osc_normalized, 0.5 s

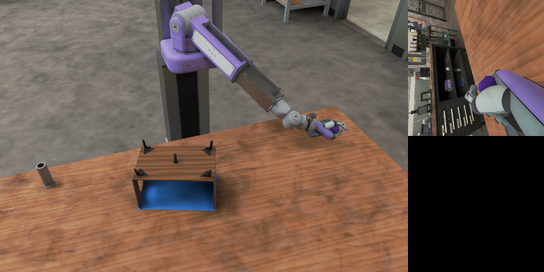R 621 530 109, -11 98 19, 69 21 -69, 0, tips 36 66 101, 19 32 74, 6 29 74, -8 26 69, -20 27 69. Base. Camera 1567 -364 1031, -74 20 -64, 29 96 -3

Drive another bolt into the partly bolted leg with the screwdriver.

[0.003, -0.005, -0.031, -0.004, 0.036, 0.001, 1.00, 0.000, 0.000, 0.000, 0.000, 0.000, 0.000, -0.001, 0.007, -0.005, 0.000, 0.000, 0.000, 0.000, 0.000, 0.000, 0.000, 0.000, 0.000]
